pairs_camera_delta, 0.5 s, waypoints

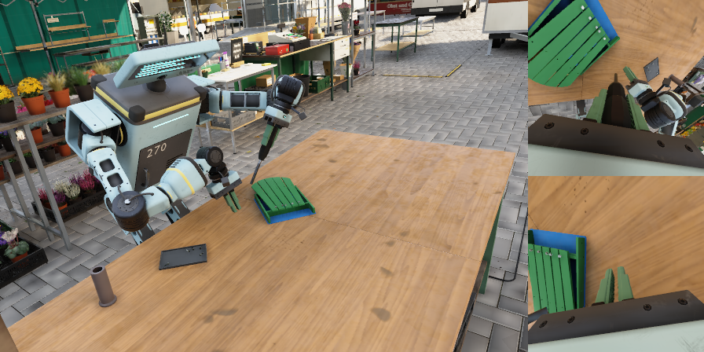R -100 112 1366, 39 85 36, -76 52 -40, 8. L 13 -119 1374, -37 92 14, -51 -7 -86, 33. Base. Camera 1484, -9 -91 -41

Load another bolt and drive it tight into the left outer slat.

R: position x=-75 y=+43 z=-74 rotation rx=+9.5 ry=+21.0 rz=+22.3 grip=+1 | L: position x=-2 y=+0 z=+0 rotation rx=+0.2 ry=+0.3 rz=+0.6 grip=-33 | base forward=+0 left=+0 turn_left=+0.0
